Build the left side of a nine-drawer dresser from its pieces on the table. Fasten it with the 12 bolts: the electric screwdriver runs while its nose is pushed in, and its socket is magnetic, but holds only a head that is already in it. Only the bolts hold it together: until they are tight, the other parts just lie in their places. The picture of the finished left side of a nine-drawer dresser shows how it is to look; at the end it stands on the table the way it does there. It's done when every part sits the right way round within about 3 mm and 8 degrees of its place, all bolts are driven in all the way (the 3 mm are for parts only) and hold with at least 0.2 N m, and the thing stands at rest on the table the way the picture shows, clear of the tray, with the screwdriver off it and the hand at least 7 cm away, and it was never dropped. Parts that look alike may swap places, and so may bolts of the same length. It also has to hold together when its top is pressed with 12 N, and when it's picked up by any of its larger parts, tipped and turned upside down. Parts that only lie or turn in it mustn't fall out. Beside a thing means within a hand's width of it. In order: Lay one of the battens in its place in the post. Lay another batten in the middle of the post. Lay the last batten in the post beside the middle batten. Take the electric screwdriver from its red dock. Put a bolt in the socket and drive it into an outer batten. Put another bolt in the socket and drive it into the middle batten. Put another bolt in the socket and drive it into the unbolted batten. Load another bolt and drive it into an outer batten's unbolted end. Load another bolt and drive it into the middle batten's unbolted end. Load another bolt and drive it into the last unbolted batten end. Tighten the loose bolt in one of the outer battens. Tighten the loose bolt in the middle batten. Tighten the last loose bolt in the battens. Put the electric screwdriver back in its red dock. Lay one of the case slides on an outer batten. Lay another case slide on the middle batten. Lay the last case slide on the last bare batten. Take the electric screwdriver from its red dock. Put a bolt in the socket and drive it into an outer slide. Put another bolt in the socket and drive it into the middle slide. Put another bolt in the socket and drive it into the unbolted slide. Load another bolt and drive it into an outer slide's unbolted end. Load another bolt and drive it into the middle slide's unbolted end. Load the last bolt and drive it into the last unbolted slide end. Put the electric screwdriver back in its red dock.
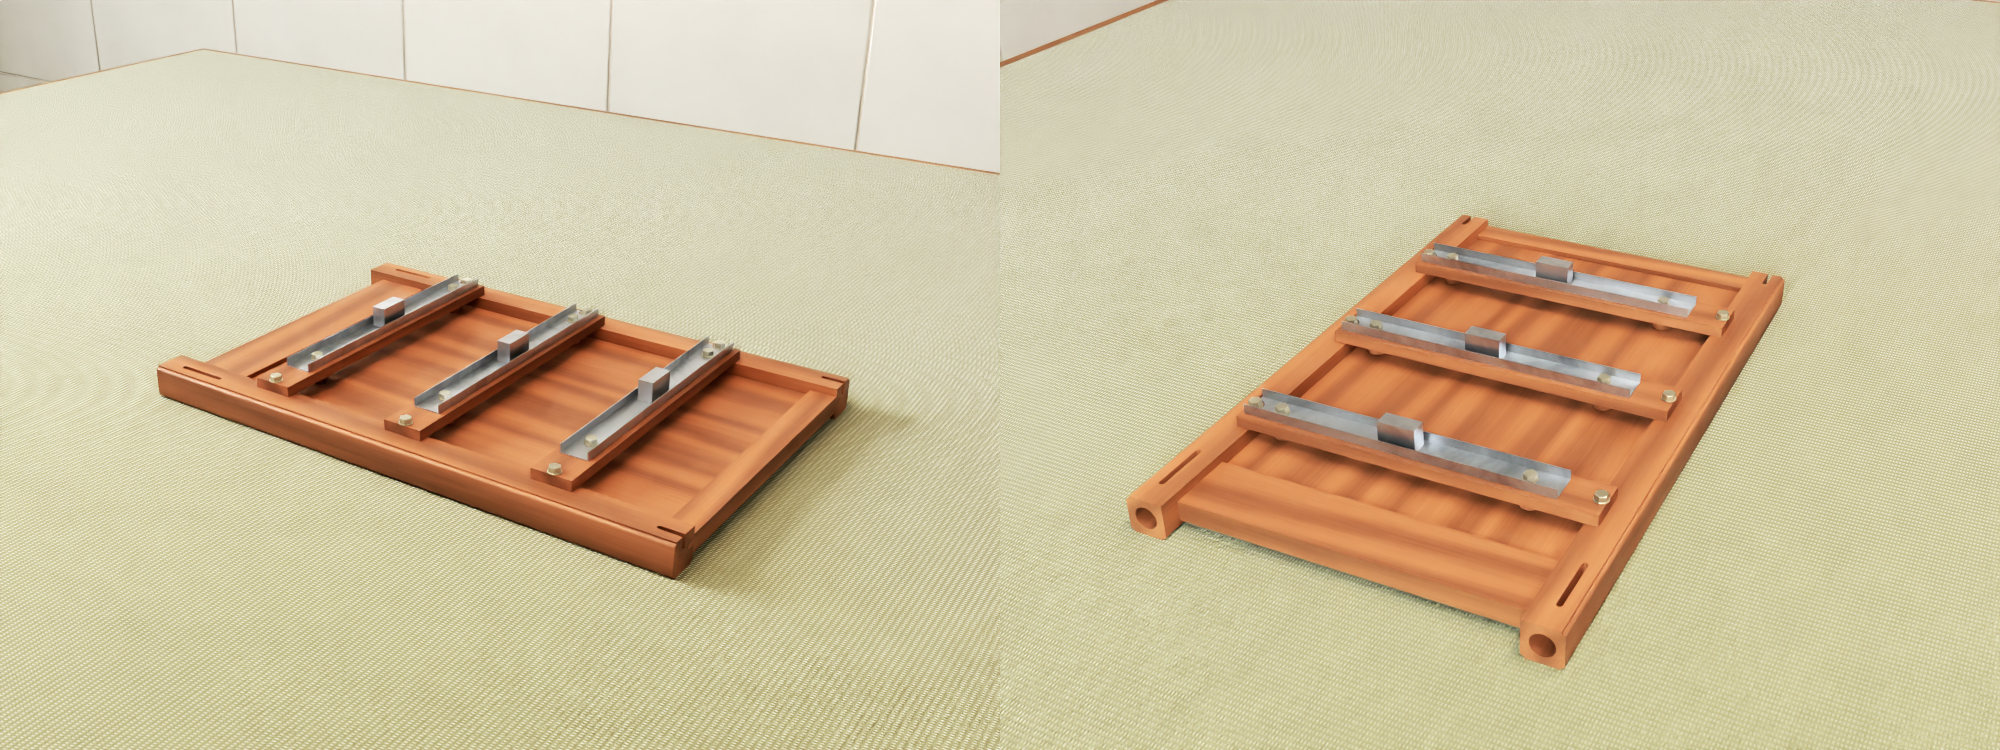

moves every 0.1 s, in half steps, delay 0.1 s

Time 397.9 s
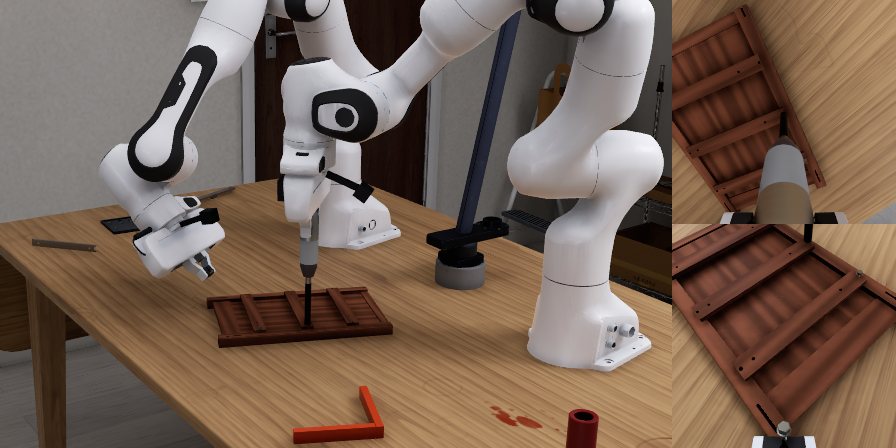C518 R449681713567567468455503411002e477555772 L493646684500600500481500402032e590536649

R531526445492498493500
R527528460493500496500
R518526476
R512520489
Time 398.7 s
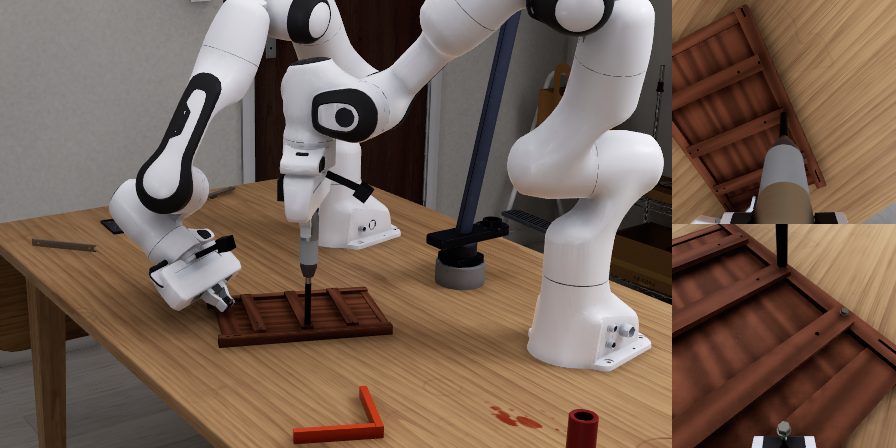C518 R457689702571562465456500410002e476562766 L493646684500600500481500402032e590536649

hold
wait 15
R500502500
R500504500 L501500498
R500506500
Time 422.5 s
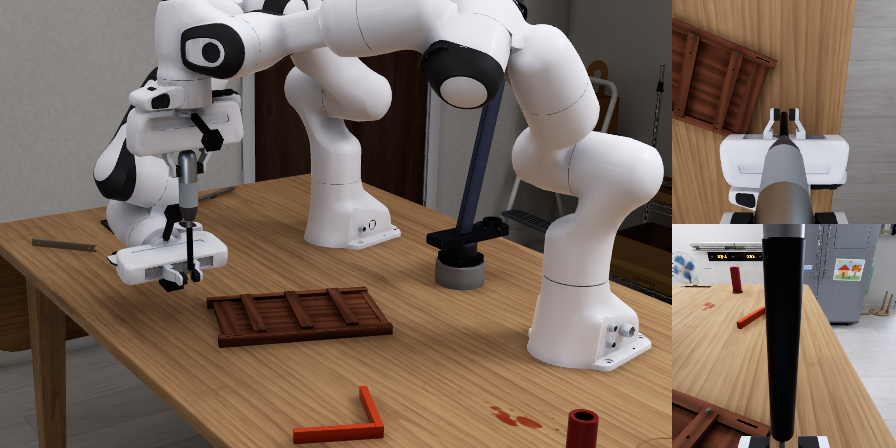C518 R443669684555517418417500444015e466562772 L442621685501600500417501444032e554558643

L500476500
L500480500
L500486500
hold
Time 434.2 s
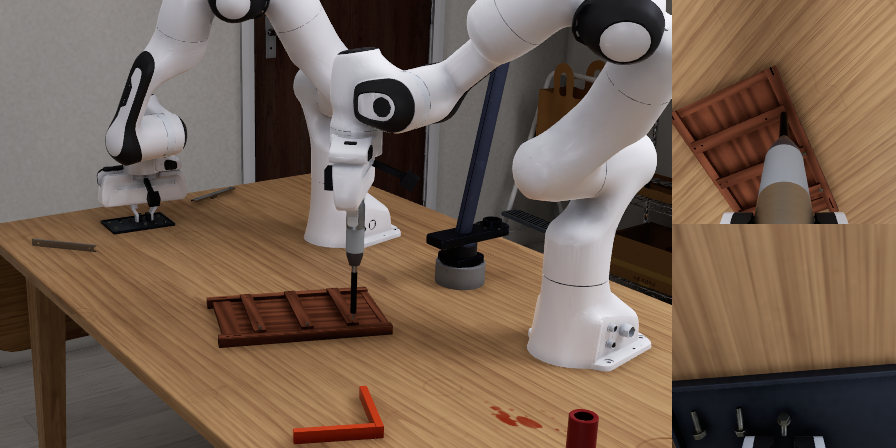C518 R395693842500600500409500459011e453554803 L513643689501600500481500402032e605541634

R500504500 L500500500
hold
R500500500 L500500500
R501502498
hold
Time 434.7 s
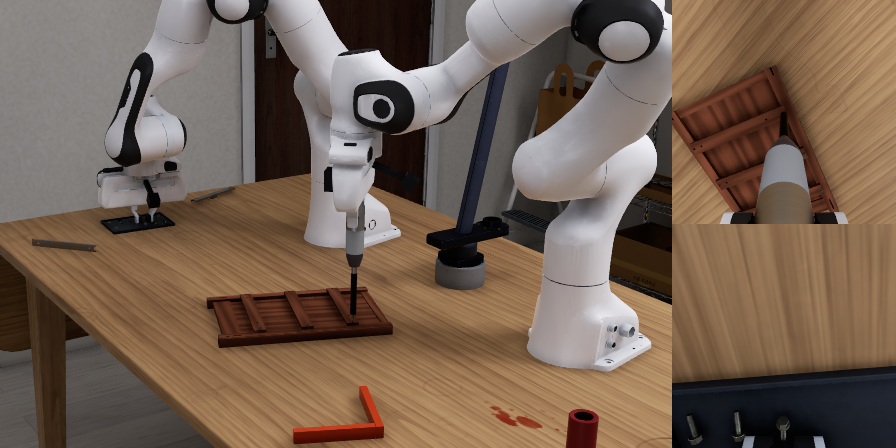C518 R395694842500600500409500459011e452554803 L513643689501600500481500402032e605541634

R500502500
hold
hold
R500502500
hold
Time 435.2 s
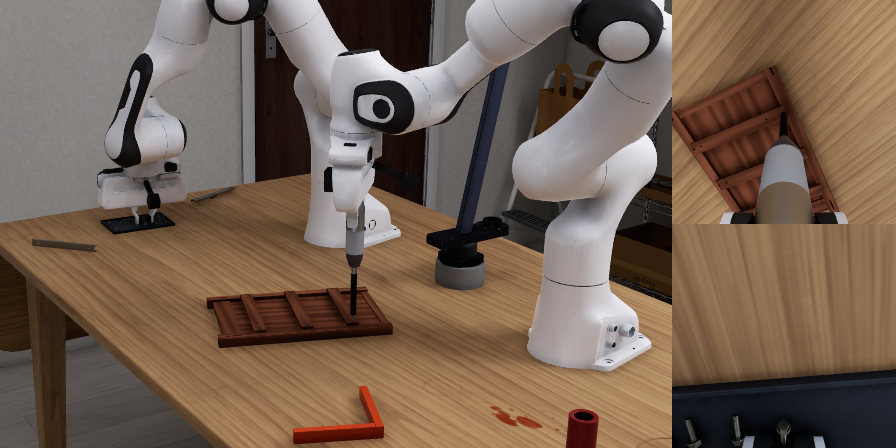C518 R395695842500600500409500459011e452554803 L513643689501600500481500402032e605541634

hold
hold
R498500499500500500497
R500500500500500500504
R500500500
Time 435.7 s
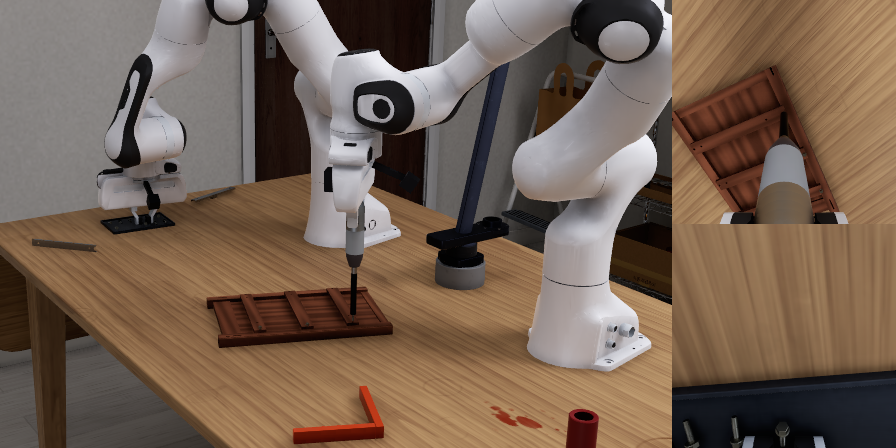C518 R395695842500600500409500459006e452555803 L513643689501600500481500402032e605541634

hold
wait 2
R498500499
hold
R500502500
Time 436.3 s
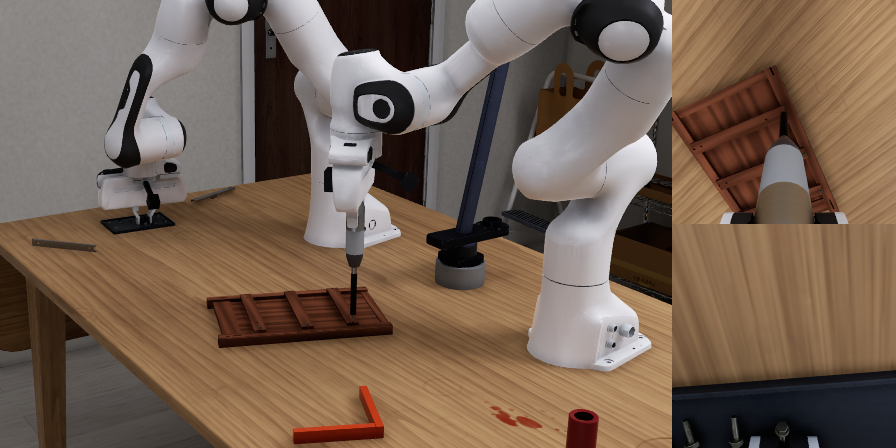C518 R394695842500600500409500459005e452555803 L513643689501600500481500402032e605541634

hold
hold
R500502500
hold
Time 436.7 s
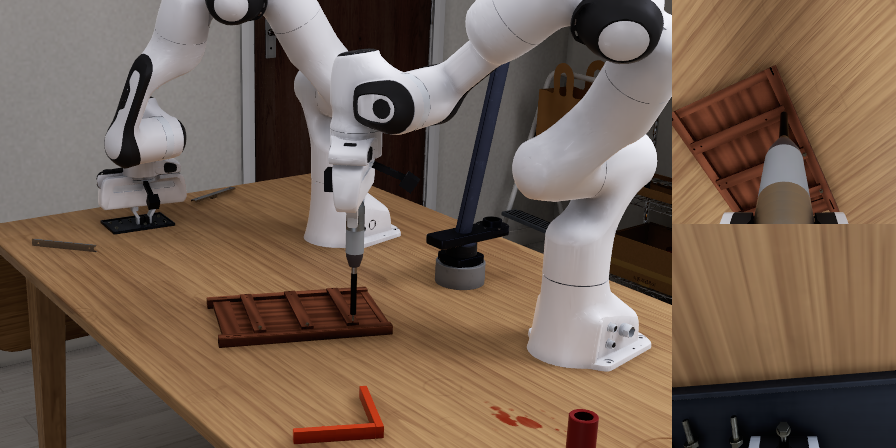C518 R395695842500600500409500459005e452555802 L513643689501600500481500402032e605541634

R500500500
R500500500
R500500500
hold
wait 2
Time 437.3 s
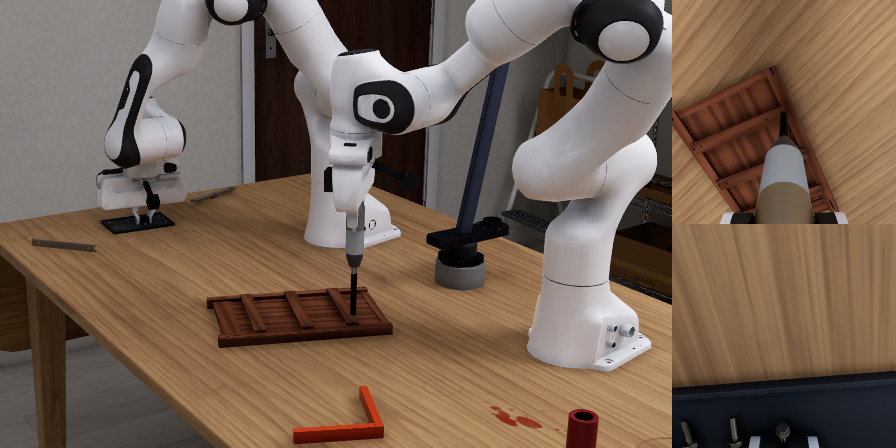C518 R395695842500600500409500459005e452555803 L513643689501600500481500402032e605541634

hold
hold
R500500500500500500495
hold
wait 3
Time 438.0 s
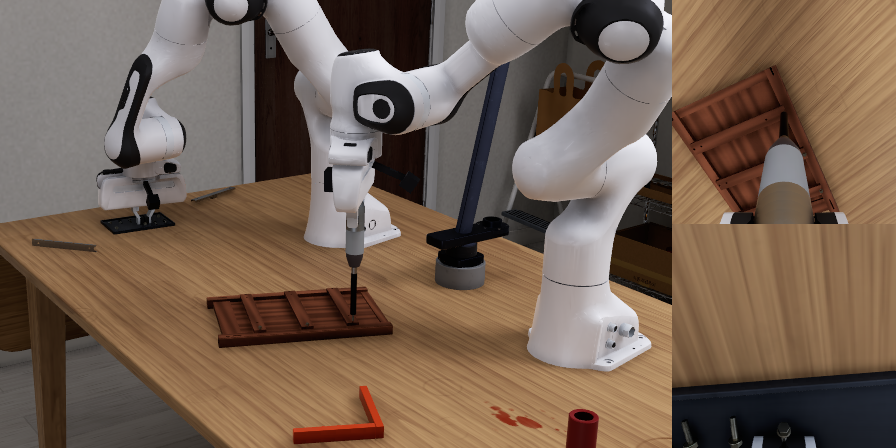C518 R395695842500600500409500459002e452555803 L513643689501600500481500402032e605541634

hold
hold
hold
hold
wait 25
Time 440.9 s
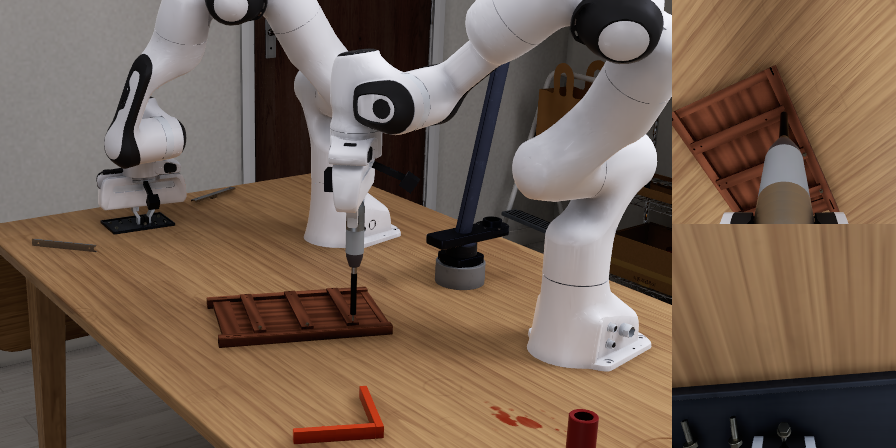C518 R395695842500600500409500459002e452555803 L513643689501600500481500402032e605541634

hold
hold
hold
hold
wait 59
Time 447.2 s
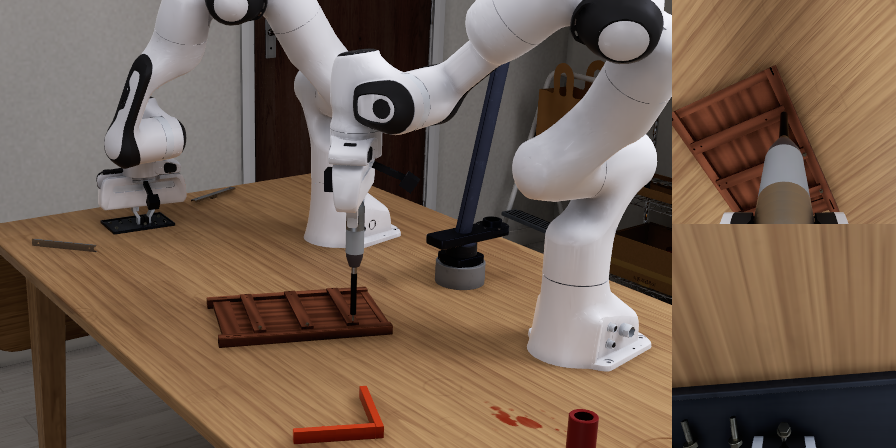C518 R395695842500600500409500459002e452555803 L513643689501600500481500402032e605541634

hold
hold
hold
hold
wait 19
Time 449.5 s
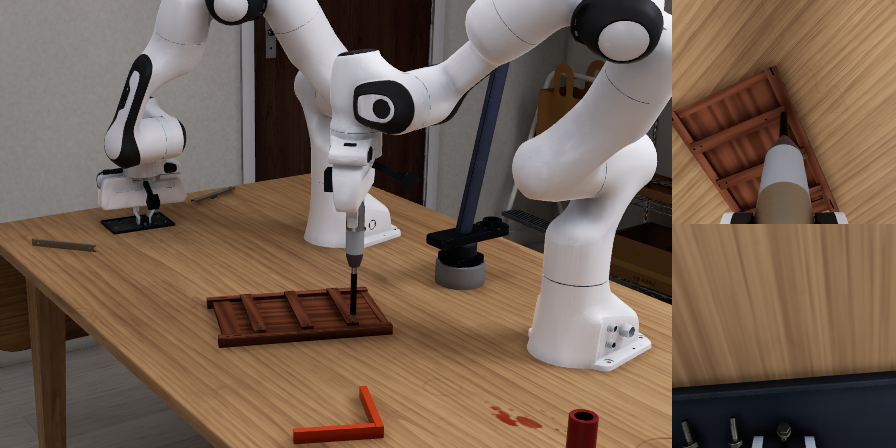C518 R395695842500600500409500459002e452555803 L513643689501600500481500402032e605541634

hold
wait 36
L500500500
L500502500
L502504501
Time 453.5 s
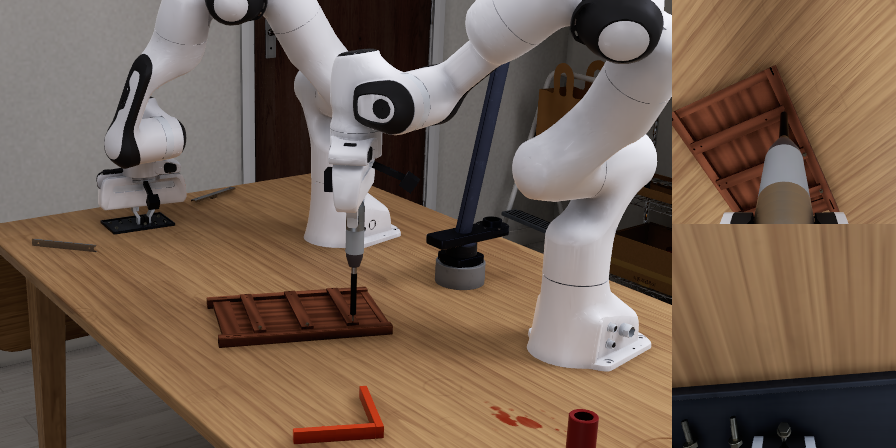C518 R395695842500600500409500459002e452555803 L513644689501600500481500402032e604541634

L500504500
hold
hold
hold
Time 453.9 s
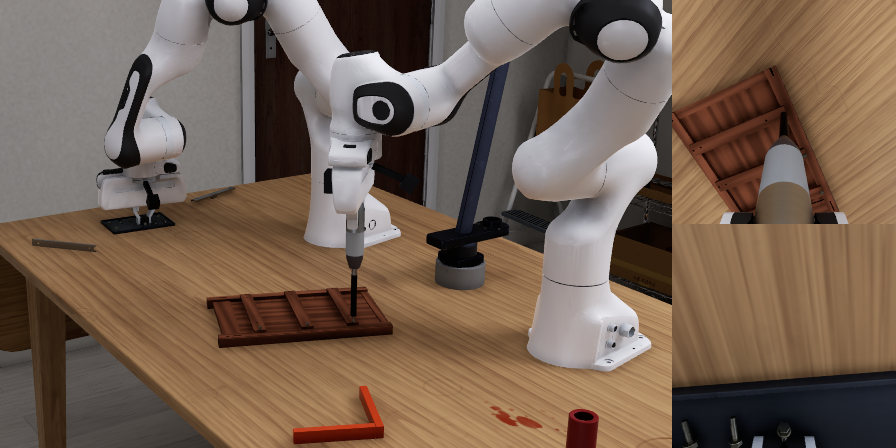C518 R395695842500600500409500459002e452555803 L513644689502600500481500402032e604541634

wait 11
L500496500
L501492498
hold
hold
hold
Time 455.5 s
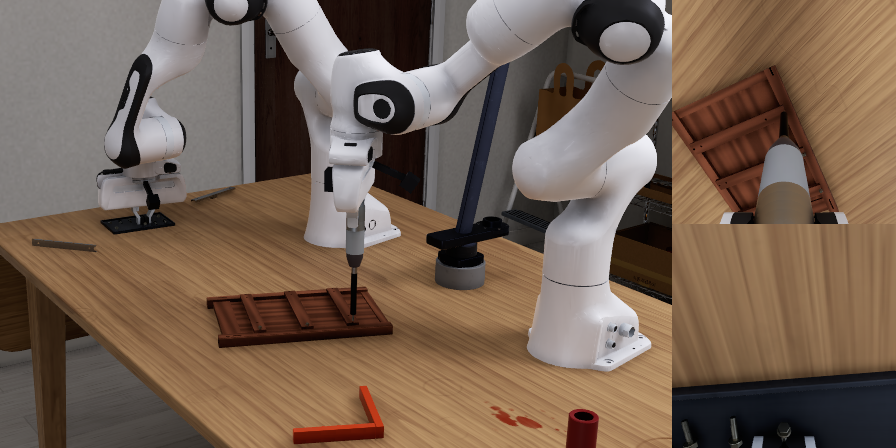C518 R395695842500600500409500459002e452555803 L513643689501600500481500402032e605541634

hold
hold
hold
hold
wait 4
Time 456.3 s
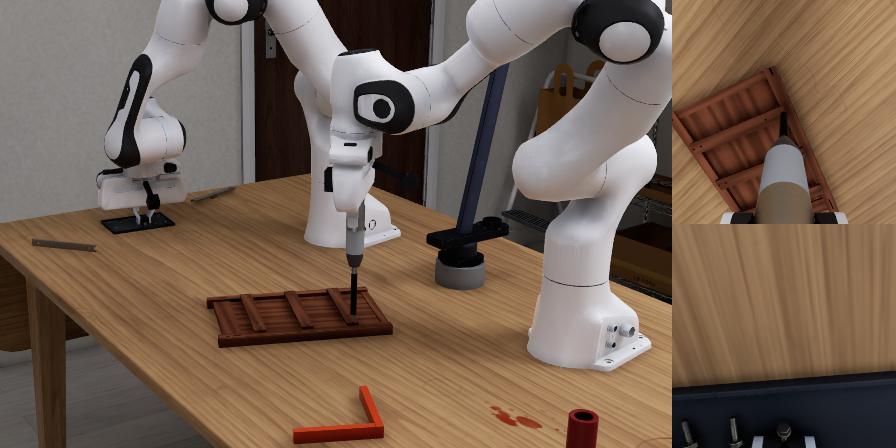C518 R395695842500600500409500459002e452555803 L513643689501600500481500402032e605541634

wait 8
L498500501
hold
hold
hold
hold
hold
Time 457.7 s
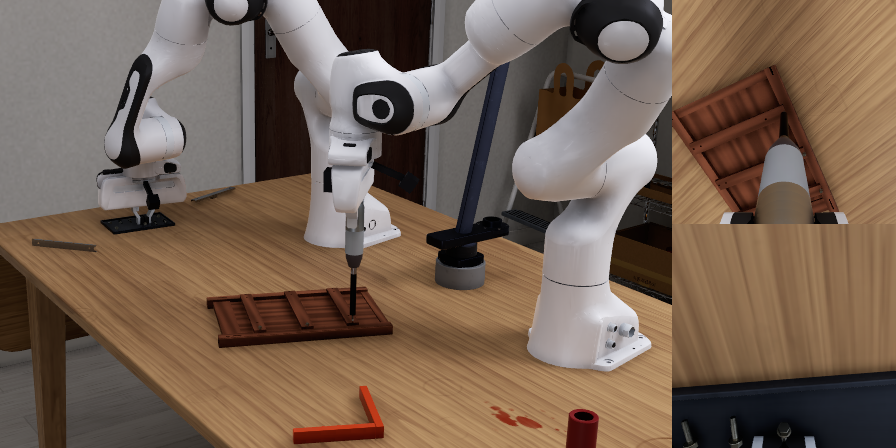C518 R395695842500600500409500459002e452555803 L513643689501600500481500402032e604541634

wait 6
L500500500
L500502500
L500502500
L500502500
L499502502
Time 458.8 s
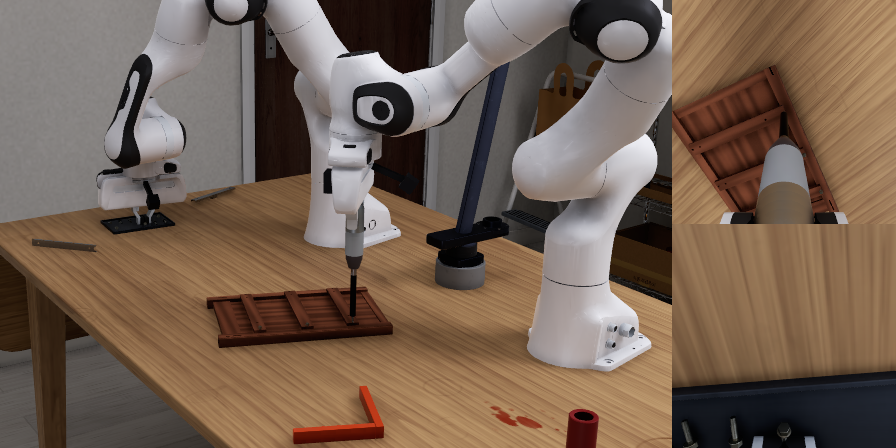C518 R395695842500600500409500459002e452555803 L513644689501600500481500402032e604541634

hold
L500500500
hold
hold
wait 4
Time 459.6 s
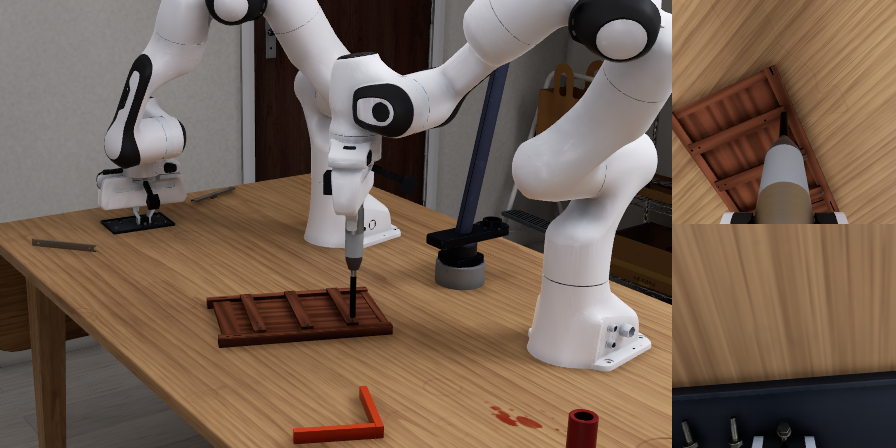C518 R395695842500600500409500459002e452555803 L513645689501600500481500402032e604541635

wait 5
L501498498
L502498499
hold
L502498501
L502498501
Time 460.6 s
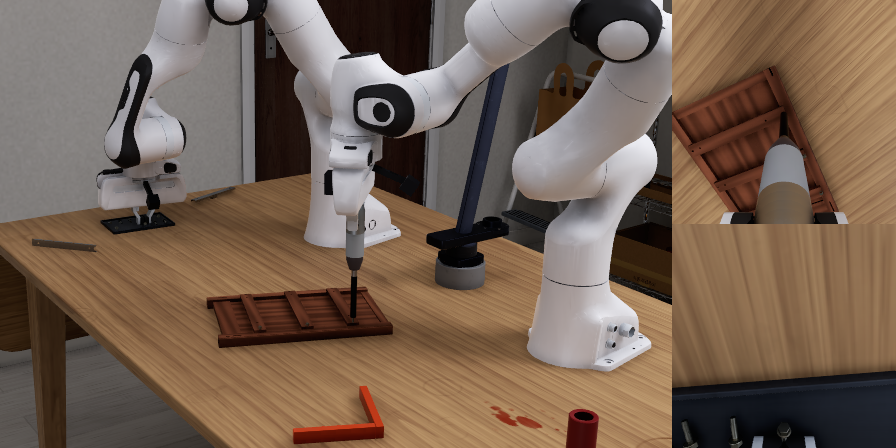C518 R395695842500600500409500459002e452555803 L513645689501600500481500402032e604541634

hold
L500500500
L500502500
L500504500
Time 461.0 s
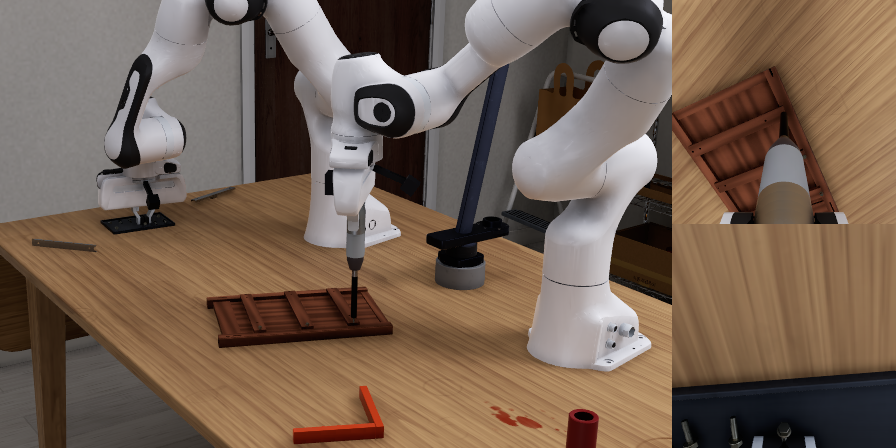C518 R395695842500600500409500459002e452555803 L514645689501600500481500402032e604541634

L500504500
L500504500
hold
hold
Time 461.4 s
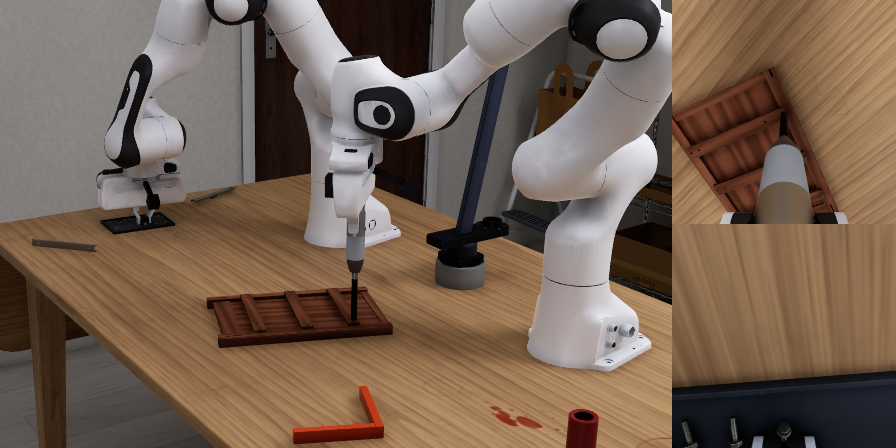C518 R395695842500600500409500459002e452555803 L514646689501600500481500402032e604540635

hold
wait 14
L502502499
hold
L502504499
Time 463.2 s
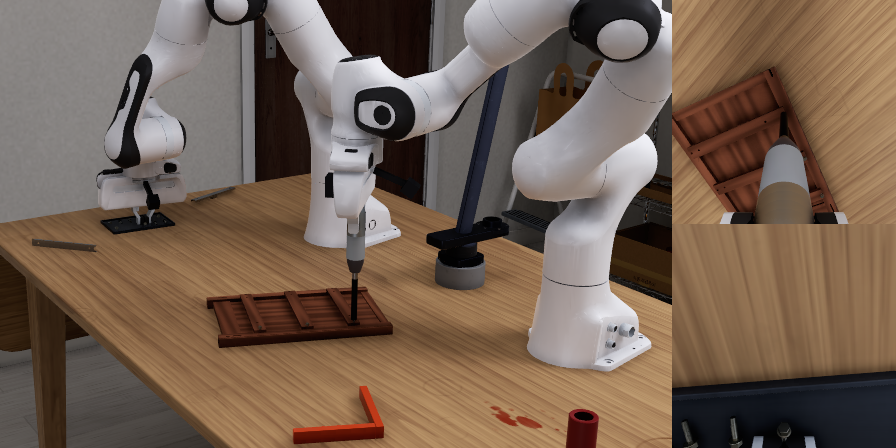C518 R395695842500600500409500459002e452555803 L514646689501600500481500402032e604541634

L502506501
L502508499
L502508499
L502508499
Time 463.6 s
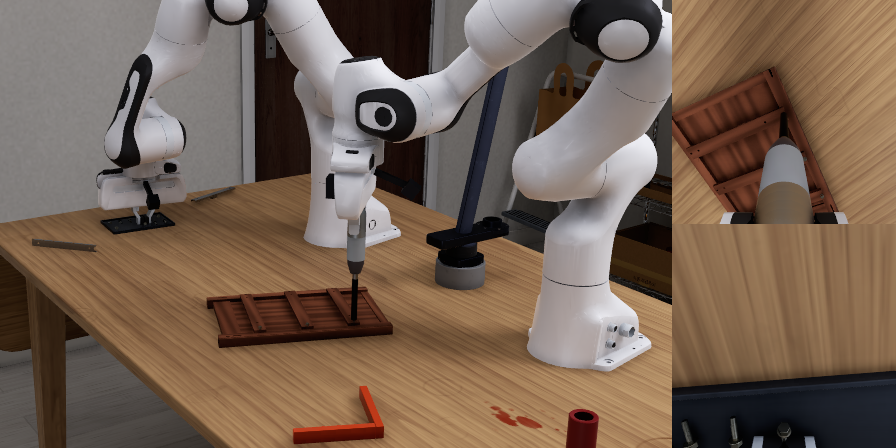C518 R395695842500600500409500459002e452555803 L514646689501600500481500402032e604541634

hold
hold
L502508499
hold
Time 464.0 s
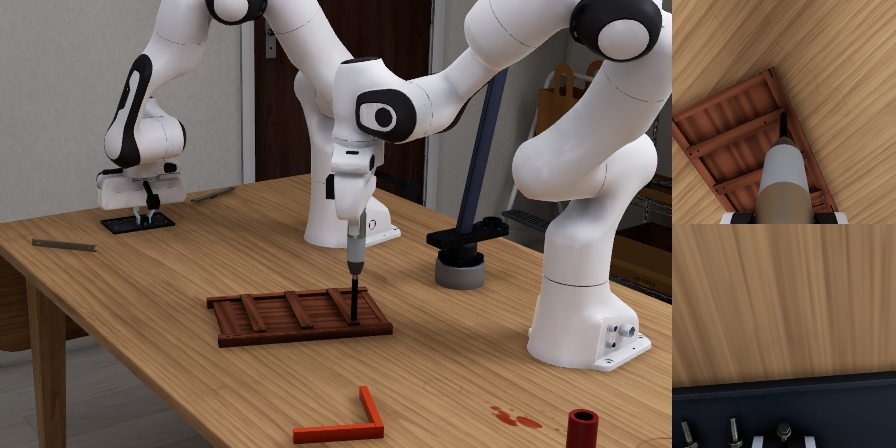C518 R395695842500600500409500459002e452555803 L514647689500600500481500402032e604541635

L502506499
hold
hold
hold
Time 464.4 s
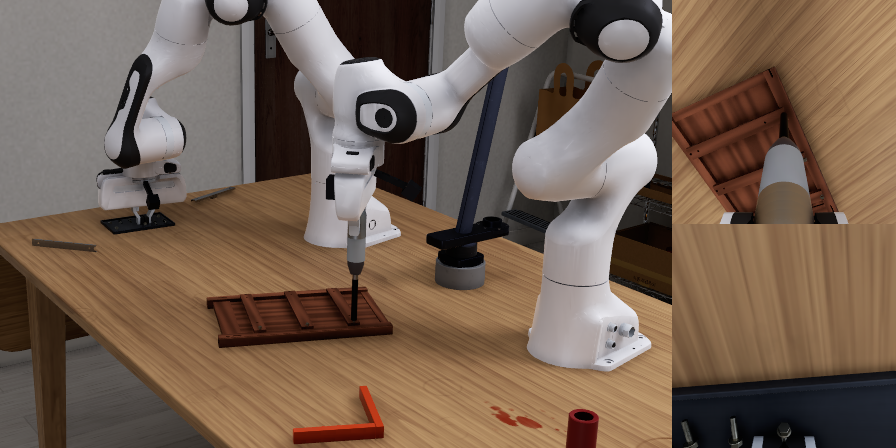C518 R395695842500600500409500459002e452555803 L514647689500600500481500402032e604541635

hold
hold
hold
hold
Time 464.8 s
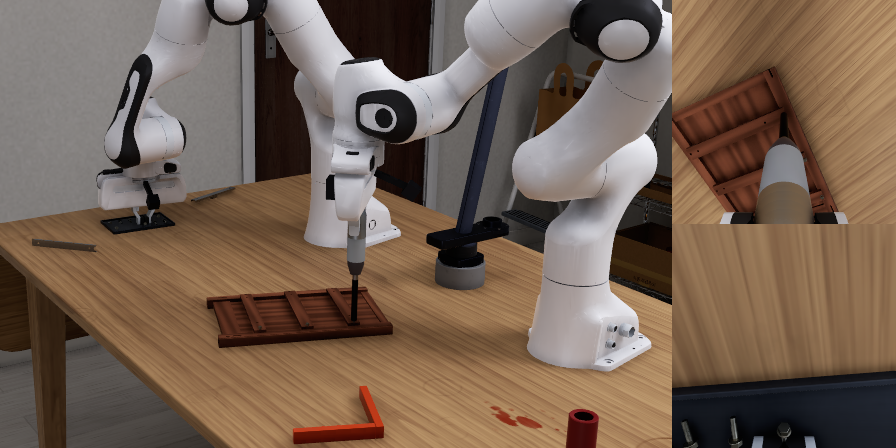C518 R395695842500600500409500459002e452555803 L514647689500600500481500402032e604541635

hold
hold
L502504499
R500496500 L502502499
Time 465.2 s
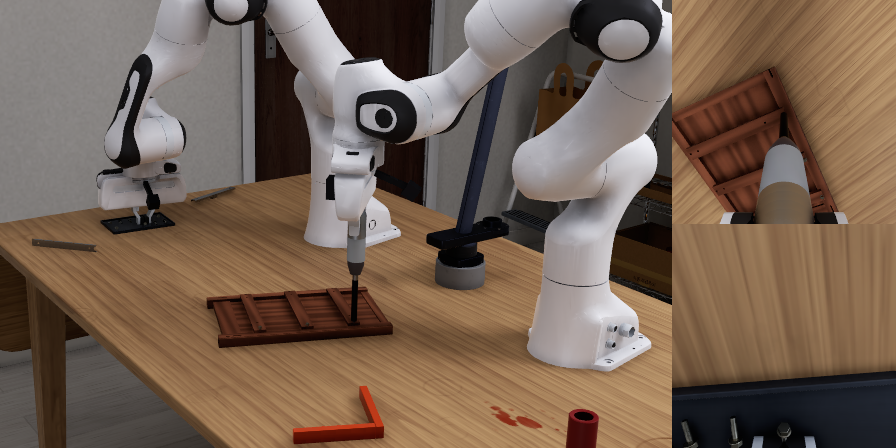C518 R395695842500600500409500459002e452555803 L514647689500600500481500402032e604541635

R501490498 L502500499
R503482490 L502500499
R508476479499500498500
R517468465495498496500
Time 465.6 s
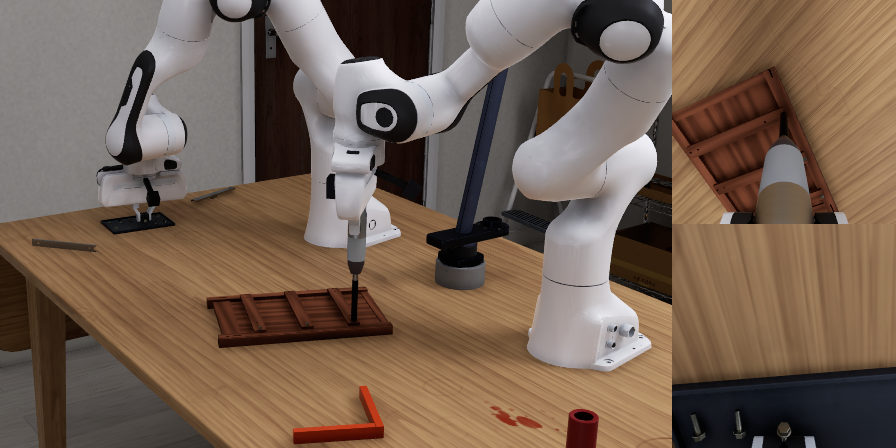C518 R395691840501600499409500459002e455552802 L514646689500600500481500402032e604541634

R527464452493496494500
R535466433492496493500
R543472419490496491500
R551474413488496490500
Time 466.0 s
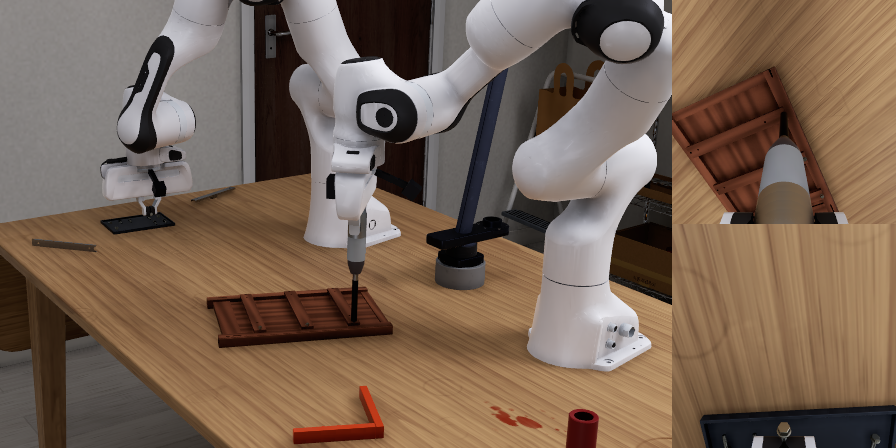C518 R403684827505600493410502456002e466544803 L514646689500600500481500402032e604541634

R554476412488496490500
R552478409486496490500
R550480409486496490500
R550482410486494492500
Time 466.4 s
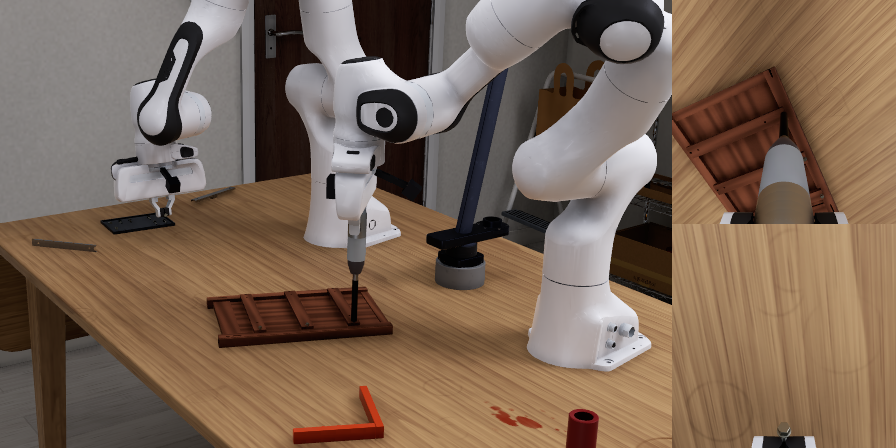C518 R414679808512598485411504454002e477537807 L514646689500600500481500402032e604541634

R552486409486494492500
R551488407486496490500
R548490404486496490500
R548494404486496490500
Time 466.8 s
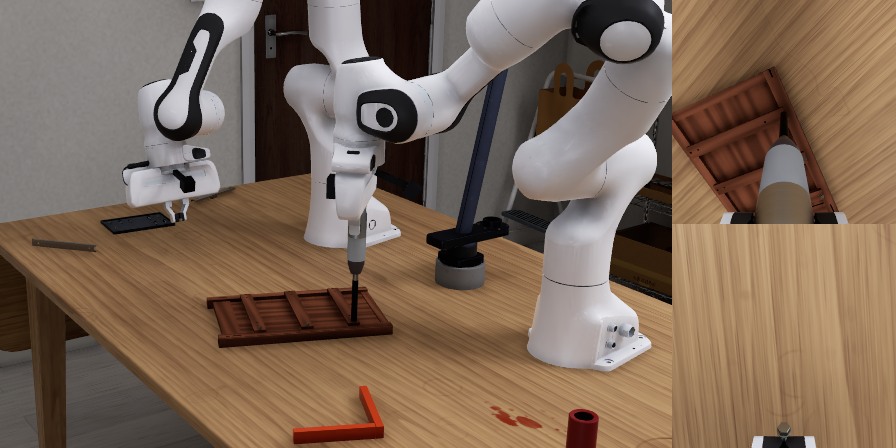C518 R425677788519595476413505451002e483535810 L514646689500600500481500402032e604541634

R548496402486496492500
R550496402486496492500
R551496400486494492500
R551498400484494491500
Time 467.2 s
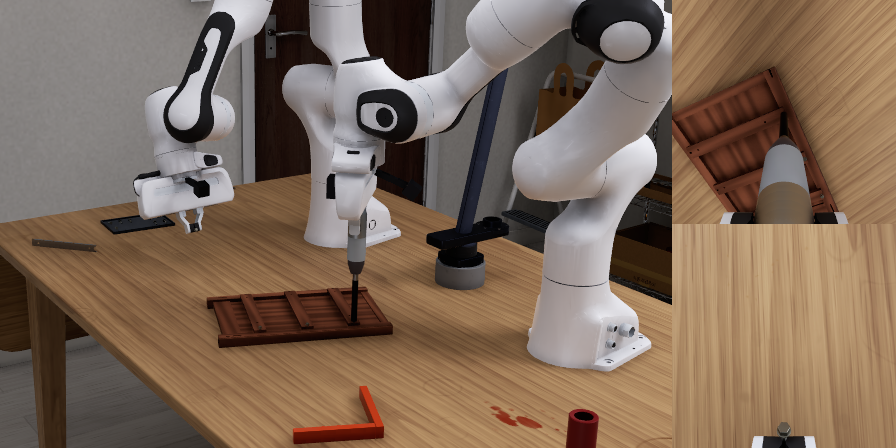C518 R436676767526591468415506447002e486535806 L514646689500600500481500402032e604541634

R551500400484496491500
R553498401484496491500
R552498403486496492500
R551500405486496492500
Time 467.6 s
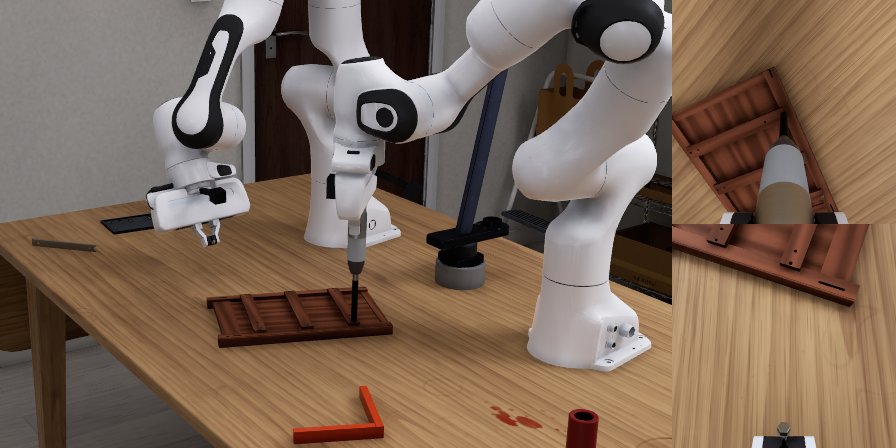C518 R447676746533586460417505444002e487536799 L514646689500600500481500402032e604541634

R551502405486496492500
R551504405484496491500e510516453
R552506403484496491500
R552508403484498491500
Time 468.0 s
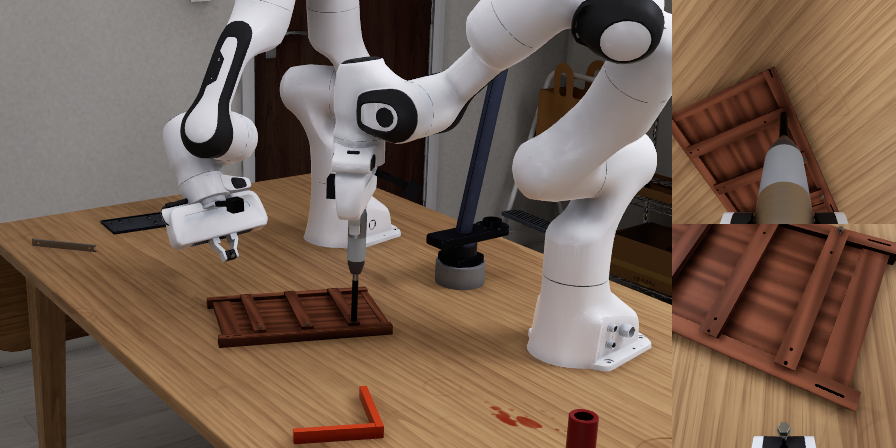C518 R458676726539579452419505441002e489540789 L514646689500600500481500402032e604541634

R554510401483498493500
R554510401485496494500
R552510403485496494500
R550510404483498493500
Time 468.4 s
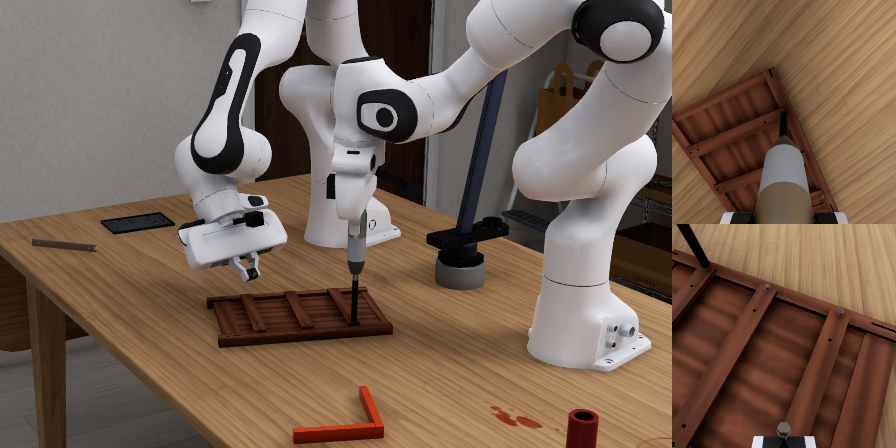C518 R470678705545571446421503438002e490545779 L514646689500600500481500402032e604541634

R549510406483498493500
R546514416487498494500
R540520429489500495500
R532526443491500495500
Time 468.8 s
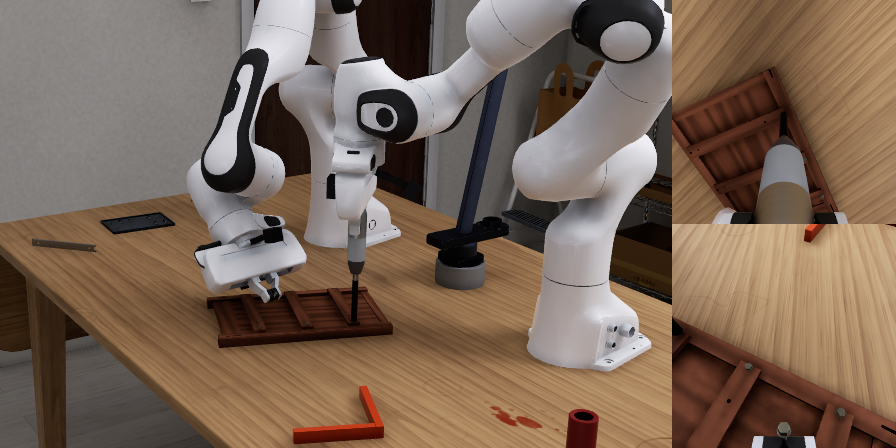C518 R480681687549564440422501437002e491552770 L514646689500600500481500402032e604541634

R523528457e506532464
R516526474
R511522484
R502516492
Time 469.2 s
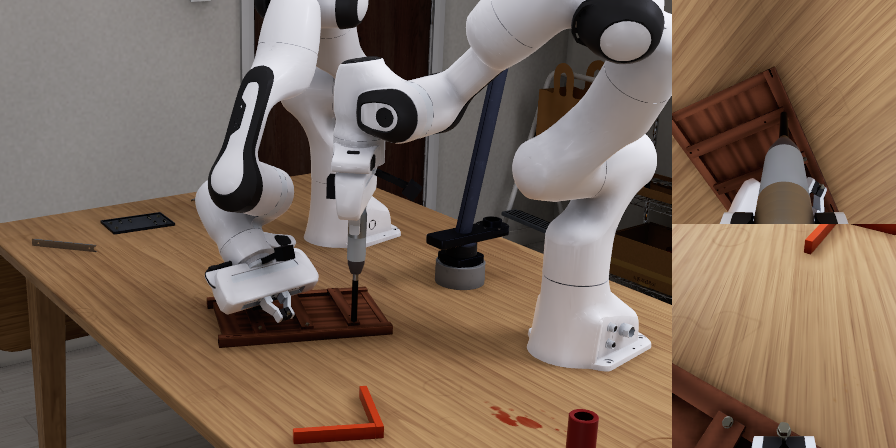C518 R484686680550562439422500437002e492557764 L514646689500600500481500402032e604541634

R501508496
R499504498
hold
hold
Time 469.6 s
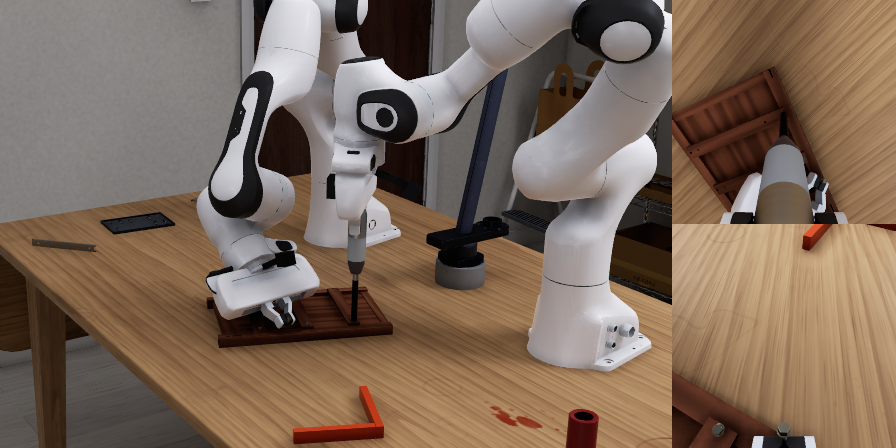C518 R484687680550562439422500437002e492558763 L514646689500600500481500402032e604541634

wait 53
R500502500
R500504500
R500506500
R500506500
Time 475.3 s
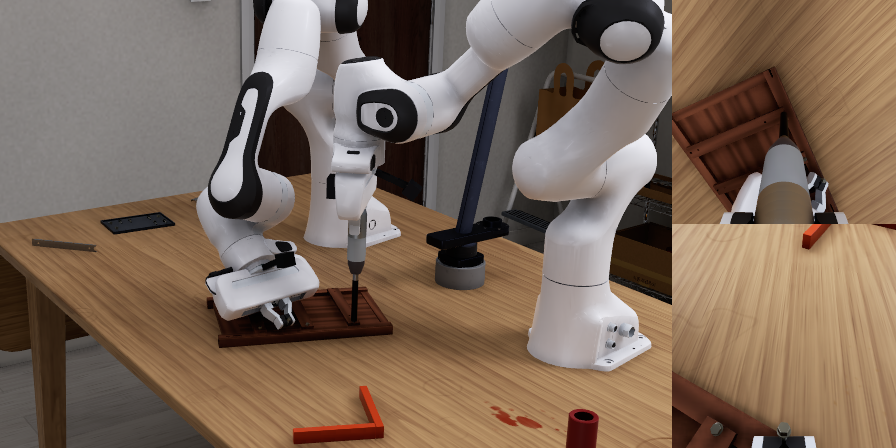C518 R484688680550562439422500437002e492559763 L514646689500600500481500402032e604541634

R500504500 L500502500
R503500497 L500498500500500500500
hold
hold
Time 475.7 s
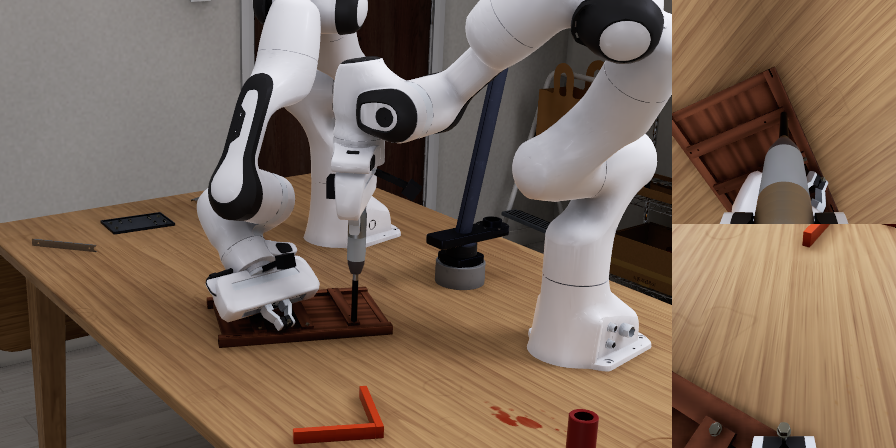C518 R484688680550562439422500437002e492559763 L514646689500600500481500402032e605541634

hold
hold
hold
hold
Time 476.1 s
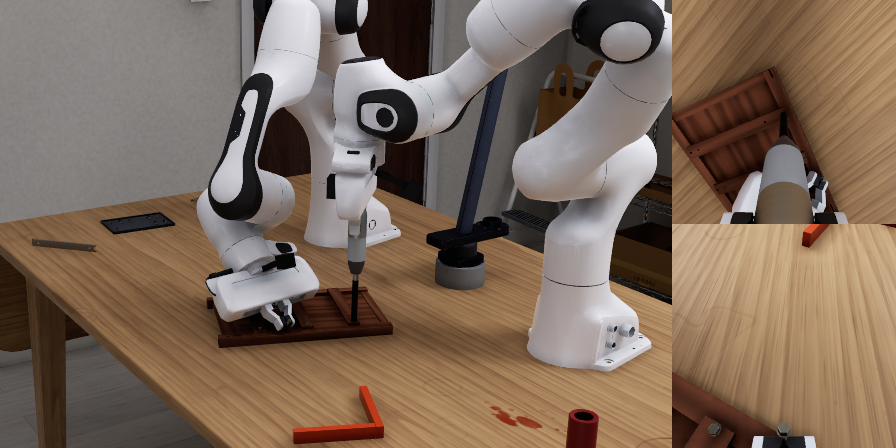C518 R484688680550562439422500437002e492559763 L514646689500600500481500402032e605541634

hold
hold
hold
R500500500500500500500
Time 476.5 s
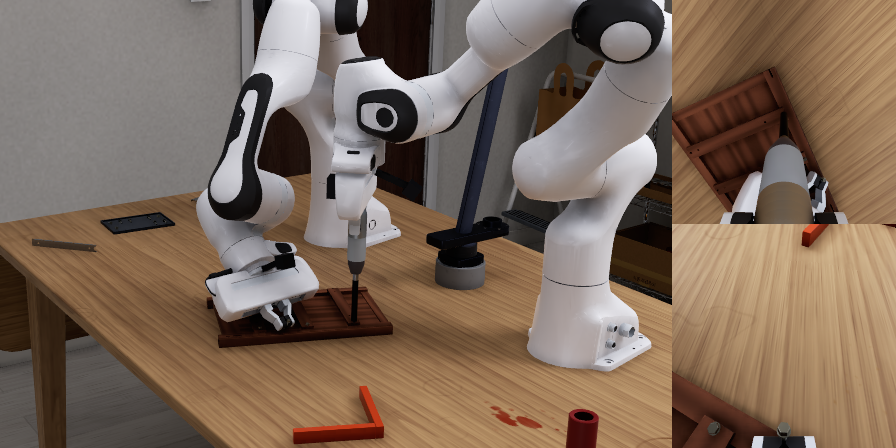C518 R484688680549563439422500437002e492558763 L514646689500600500481500402032e604541634

hold
hold
hold
hold
